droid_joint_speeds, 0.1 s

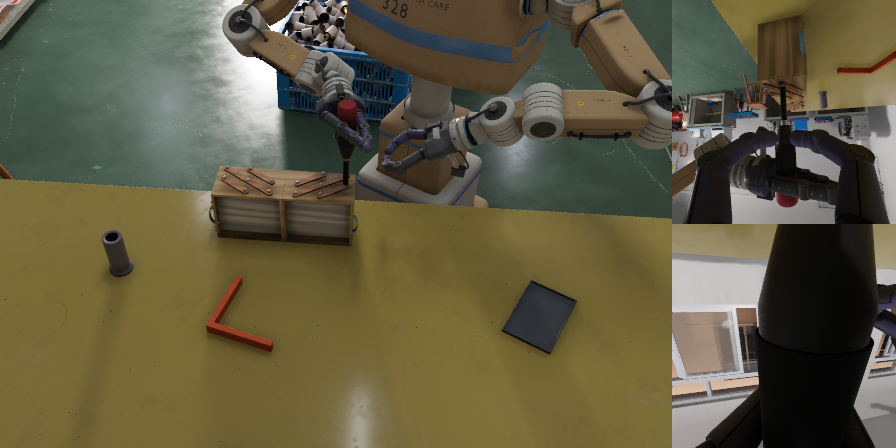R joints 58 18 -94 108 38 -38 -45, 480 70 1053, 75 66 0, -66 75 2, 0, tips 0 24 142, 0 31 157. L joints 62 57 -70 123 -35 -3 -17, 395 97 981, 30 -81 -50, 94 35 0, 12, tips 0 14 130, 0 -14 131. Torso joints 496. Base. Camera 1282 576 1781, -60 -39 -70, -56 83 1

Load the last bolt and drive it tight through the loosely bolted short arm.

[-0.01, -0.03, 0.00, -0.01, 0.02, -0.01, -0.03, 1.00, 0.000, 0.000, 0.000, 0.000, 0.000, 0.000, 0.00, 0.00, 0.00, 0.00, 0.00, 0.00, 0.00, 0.91, 0.000, 0.000, 0.000, 0.000, 0.000, 0.000, 0.000, 0.000, 0.000, 0.00]
